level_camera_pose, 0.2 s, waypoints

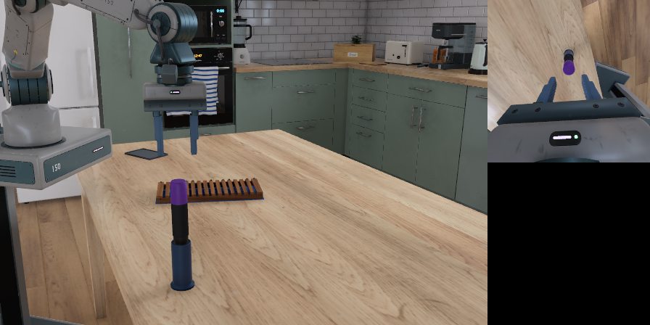R -124 231 935, 0 100 -1, -99 0 -13, 50. Base. Camera 513, 0 27 96, 100 0 0
R469558484500600499401500487050 B500500500

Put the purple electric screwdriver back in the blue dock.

done
